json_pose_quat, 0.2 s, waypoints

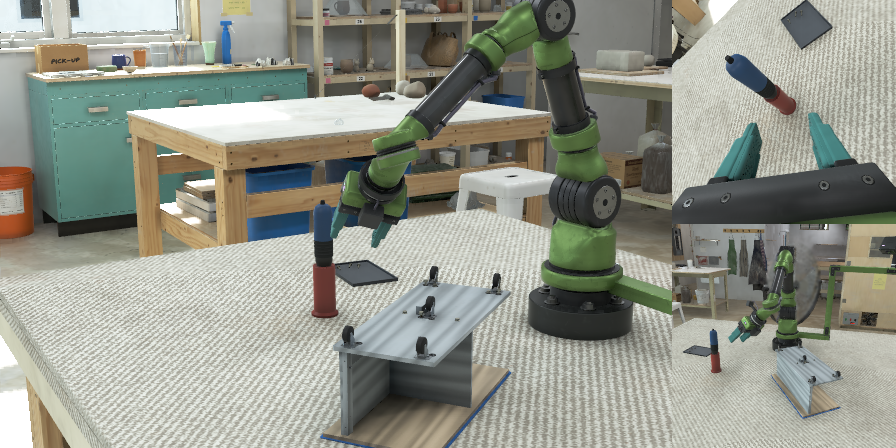R 338 -159 170, -8 -69 -72, -88 38 -27, 57. Camera 1087 1149 540, -46 -85 -23, -88 48 -2
{"arm": {"position": [0.338, -0.159, 0.170], "rotation": [0.226, 0.467, -0.801, 0.299], "gripper": 0.057}}

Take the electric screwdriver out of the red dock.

{"arm": {"position": [0.346, -0.189, 0.148], "rotation": [0.300, 0.532, -0.725, 0.318]}}
